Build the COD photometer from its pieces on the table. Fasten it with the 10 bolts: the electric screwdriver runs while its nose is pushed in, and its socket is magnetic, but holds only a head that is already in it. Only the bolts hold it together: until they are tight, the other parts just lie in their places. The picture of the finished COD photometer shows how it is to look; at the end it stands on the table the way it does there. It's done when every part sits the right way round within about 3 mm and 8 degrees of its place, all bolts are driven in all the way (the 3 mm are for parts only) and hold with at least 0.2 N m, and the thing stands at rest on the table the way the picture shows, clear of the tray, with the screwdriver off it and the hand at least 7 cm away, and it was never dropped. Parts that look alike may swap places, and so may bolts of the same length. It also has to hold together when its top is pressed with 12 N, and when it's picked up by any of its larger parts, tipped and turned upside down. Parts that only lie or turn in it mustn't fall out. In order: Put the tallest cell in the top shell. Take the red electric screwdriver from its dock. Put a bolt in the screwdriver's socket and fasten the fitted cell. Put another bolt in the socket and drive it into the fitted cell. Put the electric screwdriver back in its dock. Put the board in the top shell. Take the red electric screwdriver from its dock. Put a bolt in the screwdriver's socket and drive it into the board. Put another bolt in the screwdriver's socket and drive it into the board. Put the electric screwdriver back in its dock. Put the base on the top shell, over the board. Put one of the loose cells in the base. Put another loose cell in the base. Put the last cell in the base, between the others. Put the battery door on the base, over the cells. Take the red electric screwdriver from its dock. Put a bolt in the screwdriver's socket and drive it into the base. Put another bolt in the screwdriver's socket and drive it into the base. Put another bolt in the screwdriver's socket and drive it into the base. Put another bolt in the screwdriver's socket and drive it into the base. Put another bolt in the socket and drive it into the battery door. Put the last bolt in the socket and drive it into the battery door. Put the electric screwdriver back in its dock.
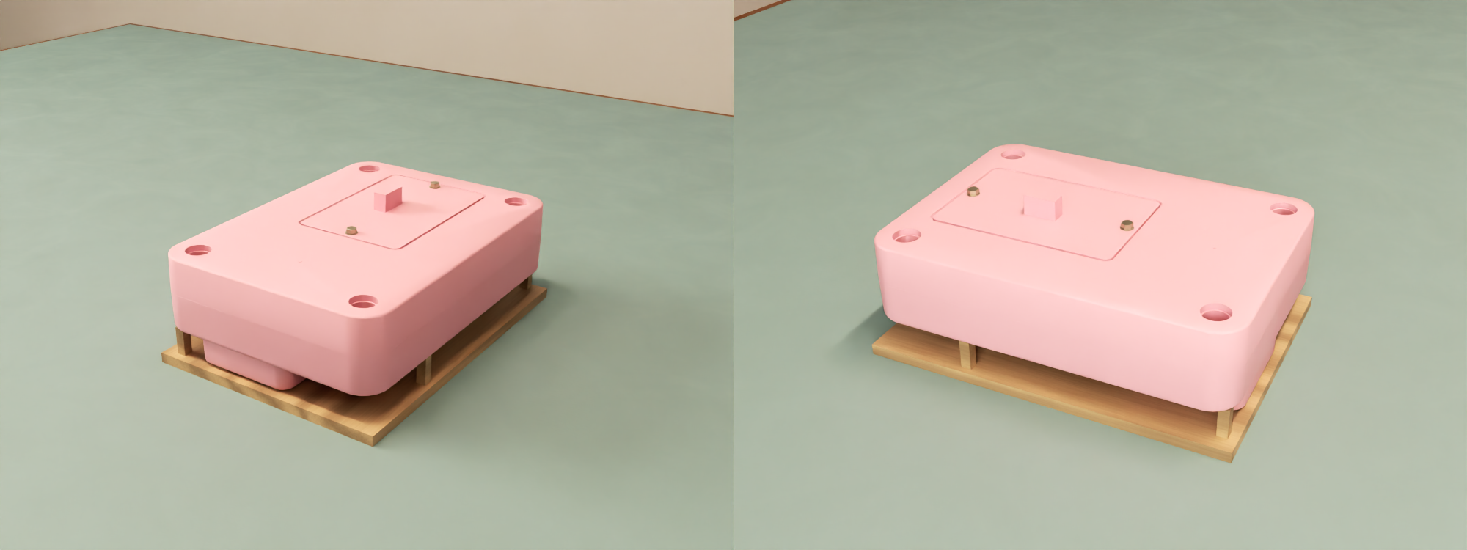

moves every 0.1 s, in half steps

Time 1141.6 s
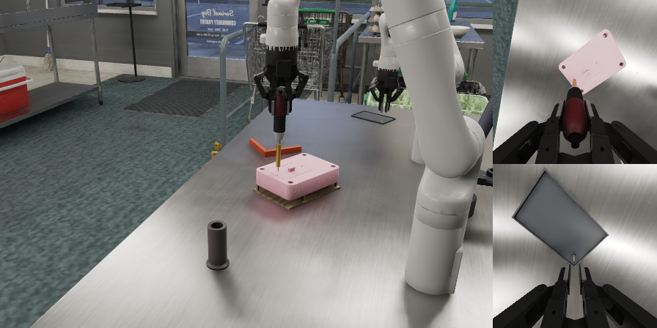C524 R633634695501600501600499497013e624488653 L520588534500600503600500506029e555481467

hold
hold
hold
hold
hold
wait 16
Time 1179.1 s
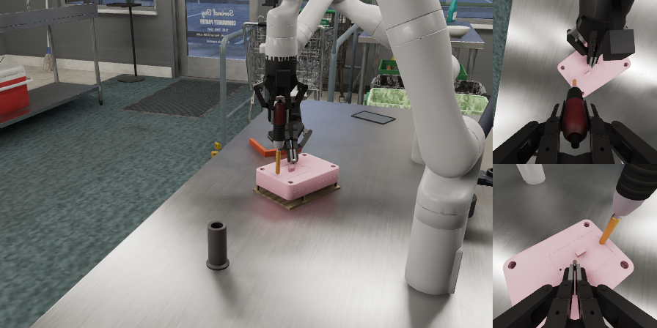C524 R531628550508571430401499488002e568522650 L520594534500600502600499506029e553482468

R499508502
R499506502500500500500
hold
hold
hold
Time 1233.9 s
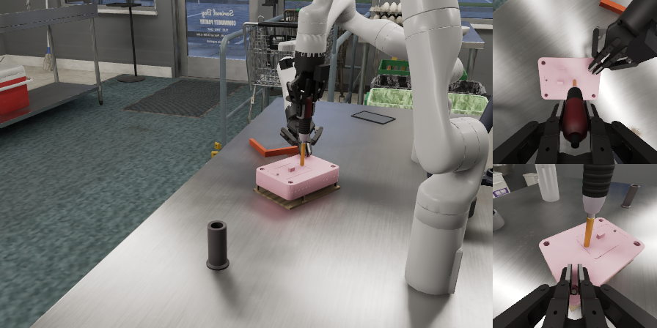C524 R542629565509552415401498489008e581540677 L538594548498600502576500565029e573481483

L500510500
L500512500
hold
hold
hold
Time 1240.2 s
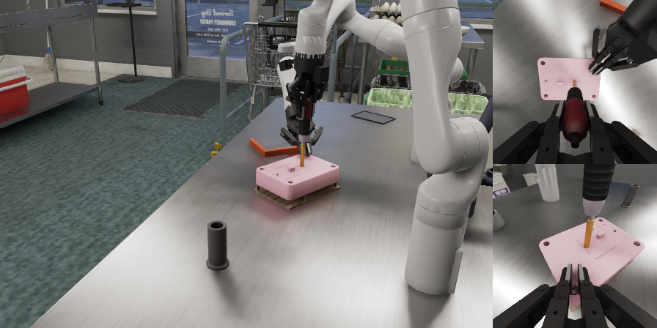C524 R542629565509552415401498489008e581540677 L538595548498600502576500565029e573481484

hold
hold
hold
hold
hold
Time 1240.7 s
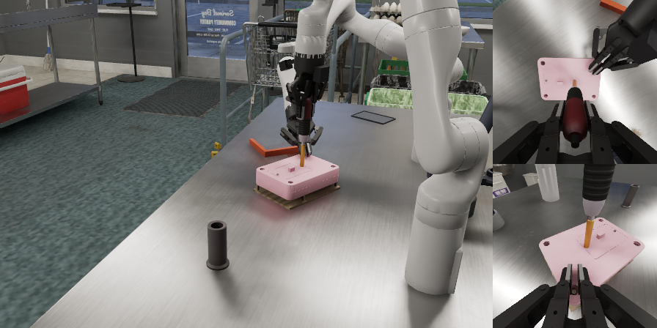C524 R542629565509552415401498489008e581540677 L538595548498600502576500565029e573481484

hold
hold
hold
hold
hold
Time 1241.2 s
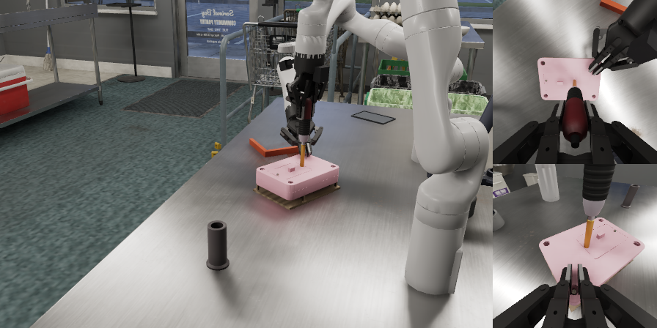C524 R542629565509552415401498489008e581540677 L538595548498600502576500565029e573481484

hold
hold
hold
hold
hold
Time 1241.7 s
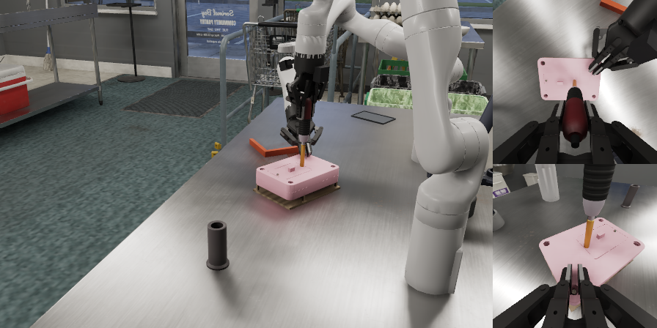C524 R542629565509552415401498489008e581540677 L538595548498600502576500565029e573481484

hold
hold
hold
hold
hold
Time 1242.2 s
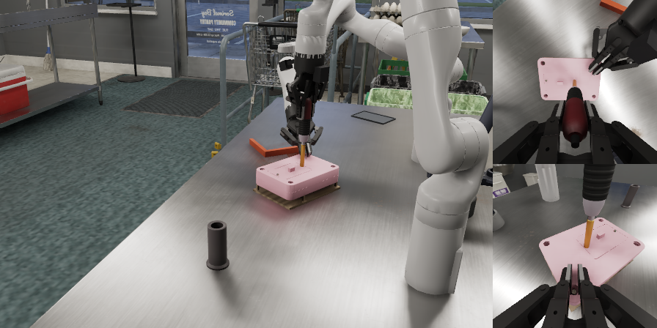C524 R542629565509552415401498489008e581540677 L538595548498600502576500565029e573481484

hold
hold
hold
hold
hold
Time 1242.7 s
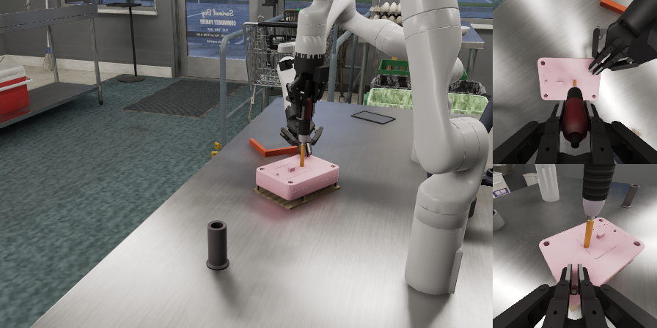C524 R542629565509552415401498489008e581540677 L538595548498600502576500565029e573481484

hold
hold
hold
hold
hold
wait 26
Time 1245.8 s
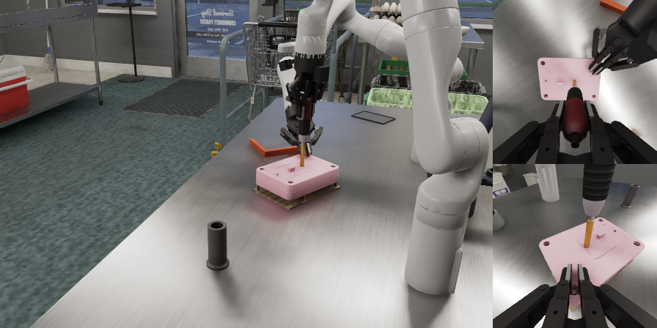C524 R542629565509552415401498489008e581540677 L538595548498600502576500565029e573481484

hold
hold
hold
hold
hold
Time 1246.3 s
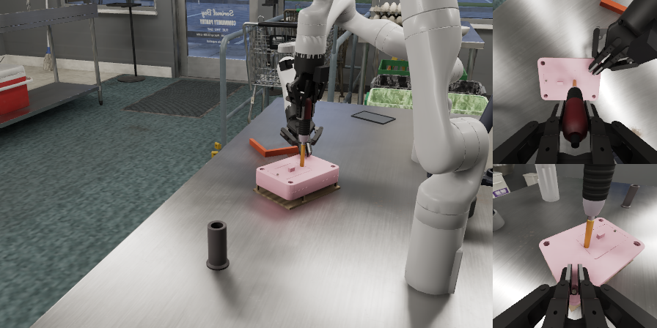C524 R542629565509552415401498489008e581540677 L538595548498600502576500565029e573481484

hold
hold
hold
hold
hold
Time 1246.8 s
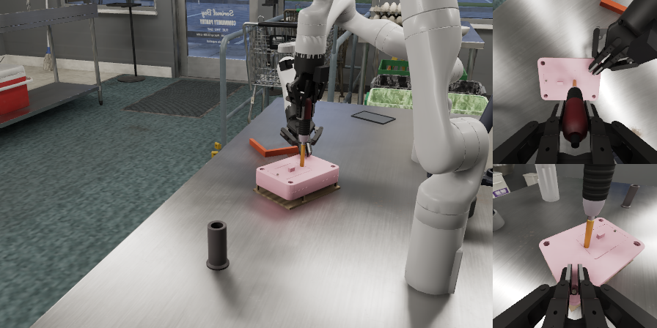C524 R542629565509552415401498489008e581540677 L538595548498600502576500565029e573481484

hold
hold
hold
hold
hold
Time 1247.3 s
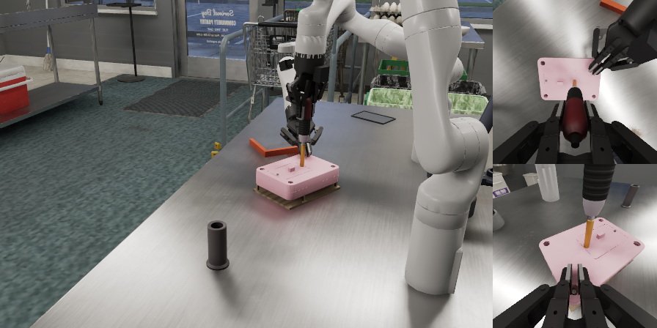C524 R542629565509552415401498489008e581540677 L538595548498600502576500565029e573481484

hold
hold
hold
hold
hold
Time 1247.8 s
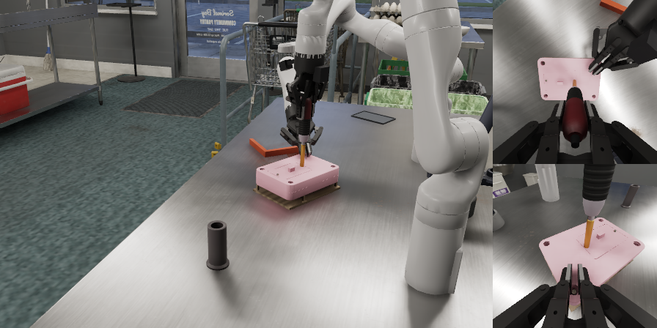C524 R542629565509552415401498489008e581540677 L538595548498600502576500565029e573481484

hold
hold
hold
hold
hold
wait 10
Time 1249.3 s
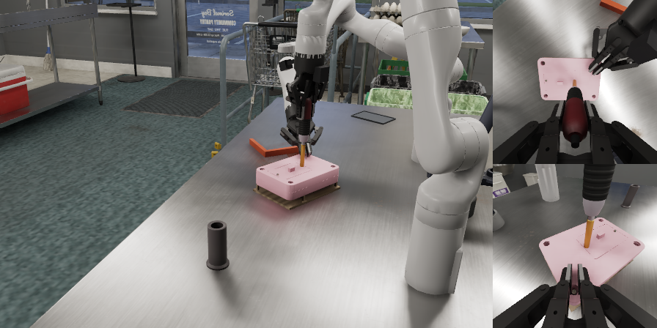C524 R542629565509552415401498489008e581540677 L538595548498600502576500565029e573481484

hold
hold
hold
hold
hold
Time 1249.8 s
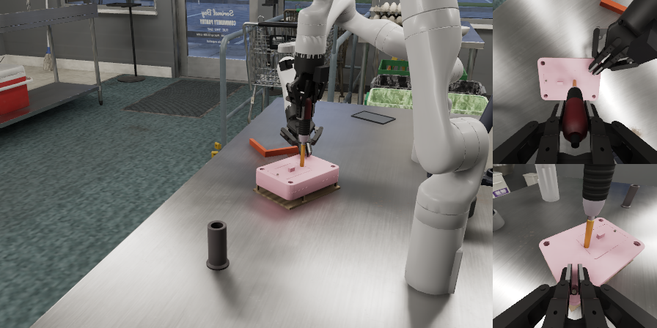C524 R542629565509552415401498489008e581540677 L538595548498600502576500565029e573481484

hold
hold
hold
hold
hold
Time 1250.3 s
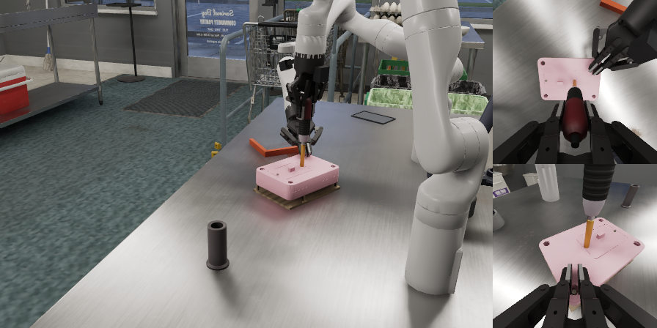C524 R542629565509552415401498489008e581540677 L538595548498600502576500565029e573481484

hold
hold
hold
hold
hold
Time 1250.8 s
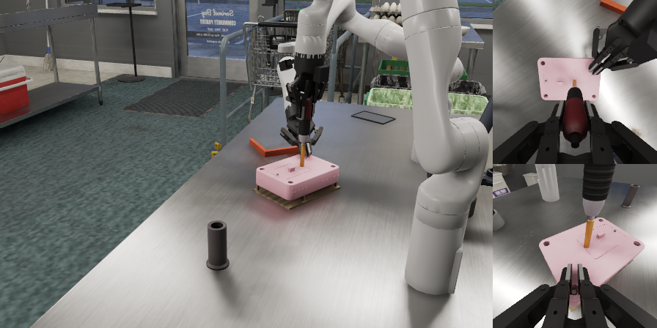C524 R542629565509552415401498489008e581540677 L538595548498600502576500565029e573481484

hold
hold
hold
hold
hold
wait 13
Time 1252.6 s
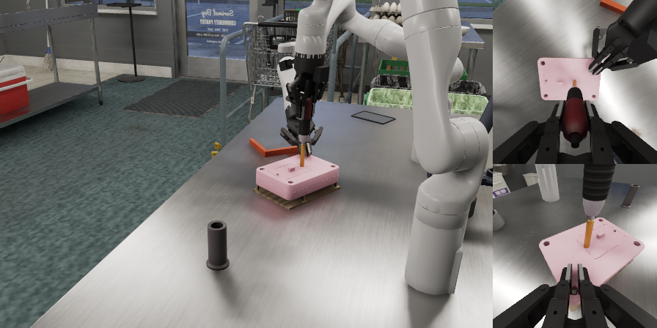C524 R542629565509552415401498489008e581540677 L538595548498600502576500565029e573481484

L501502498
L501490498
L501478498
L501468498
R501500506 L501456498
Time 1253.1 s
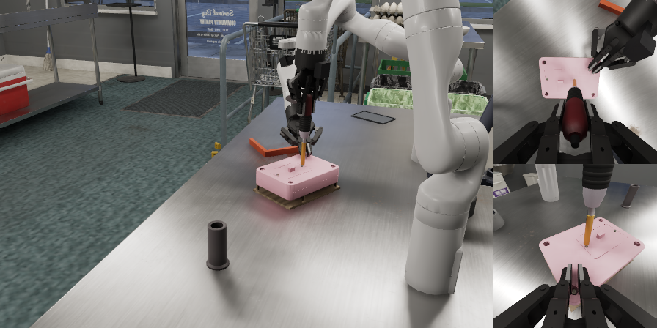C524 R542629565509552415401498489008e581540677 L538591548498600503576500565029e573480482

R500486513503500500506 L500460497
R503476525507500501500 L492466488
R505472535516500503520 L483476473
R515478548529500503500 L468488451
R521480560542500506512 L461494430
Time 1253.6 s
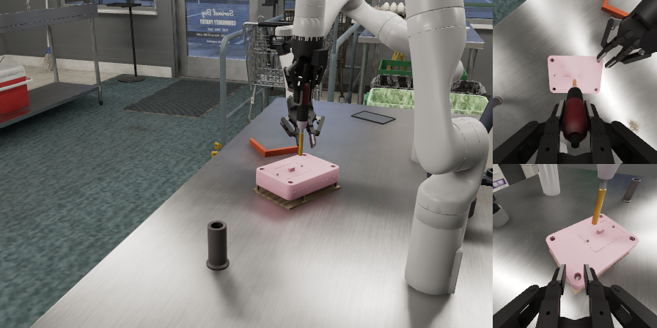C524 R543624573508561421401498489028e586526674 L535584542498600502576500565029e574478477

R523482570549500506500 L451494414
R526482573553500504512 L449494410
R526482575553500504500 L448496409
R528482574553498504503 L448496409
R526482575553500504500 L448498409
